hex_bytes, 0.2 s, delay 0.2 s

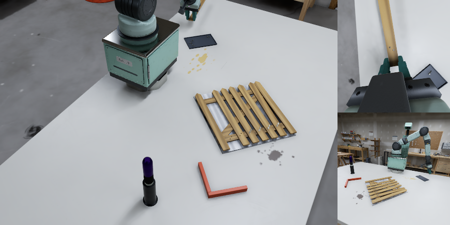R 122 898 1566, 12 94 32, 94 0 -33, 26. Camera 958, 0 72 69, 100 0 0

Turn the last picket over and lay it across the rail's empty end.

85291C6CF78D6DA9C2C08
